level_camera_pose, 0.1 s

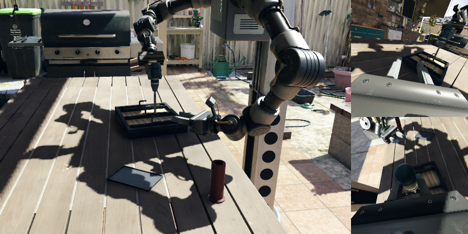R -83 330 1417, 21 63 -74, -96 0 -27, 36. L 19 413 1139, -85 2 53, 53 -1 85, 40. Base. Camera 543, 1 34 94, 100 -2 0
R479582604521563426404500473036 L505603535415502553553499585040 B500500500

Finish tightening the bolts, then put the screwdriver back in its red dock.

R479582605521564426404500473026 L505603535415502553553499585041
